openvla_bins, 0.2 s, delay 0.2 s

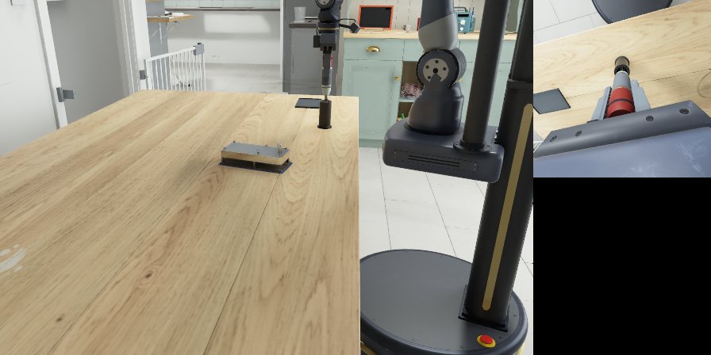R 191 -335 1468, 1 93 38, -11 38 -92, 31. Base. Camera 429, 0 -93 -38

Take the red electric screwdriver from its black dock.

126 114 117 128 128 128 0 128 128 128
